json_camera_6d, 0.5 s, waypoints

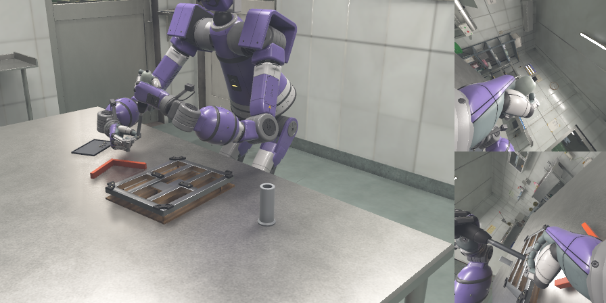R -286 -39 1605, 93 18 -32, -36 43 -83, 0, tips 17 40 106, 19 53 108, 6 43 71, -10 41 63. L -260 -238 1555, -24 -61 75, 93 7 35, 0, tips 35 -65 103, 20 -39 67, 5 -38 66, -10 -35 60. Base. Camera 636, -1 -94 -35
{"right": {"position": [-0.286, -0.039, 1.605], "rotation": [0.014, -0.887, -0.462, -0.363, 0.426, -0.829], "gripper": 0.000, "thumb": [0.017, 0.040, 0.106], "index": [0.019, 0.053, 0.108], "middle": [0.006, 0.043, 0.071], "ring": [-0.010, 0.041, 0.063]}, "left": {"position": [-0.260, -0.238, 1.555], "rotation": [0.266, -0.789, -0.555, 0.934, 0.068, 0.351], "gripper": 0.000, "thumb": [0.035, -0.065, 0.103], "index": [0.020, -0.039, 0.067], "middle": [0.005, -0.038, 0.066], "ring": [-0.010, -0.035, 0.060]}, "base": [0.000, 0.000, 0.000]}

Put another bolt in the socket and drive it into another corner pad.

{"right": {"position": [-0.286, -0.044, 1.602], "rotation": [0.018, -0.890, -0.455, -0.398, 0.411, -0.820], "gripper": 0.000, "thumb": [0.017, 0.041, 0.105], "index": [0.019, 0.052, 0.107], "middle": [0.006, 0.043, 0.071], "ring": [-0.010, 0.041, 0.063]}, "left": {"position": [-0.260, -0.239, 1.555], "rotation": [0.266, -0.791, -0.550, 0.934, 0.070, 0.351], "gripper": 0.000, "thumb": [0.035, -0.066, 0.102], "index": [0.022, -0.047, 0.058], "middle": [0.005, -0.047, 0.058], "ring": [-0.011, -0.044, 0.053]}, "base": [0.000, 0.000, 0.000]}
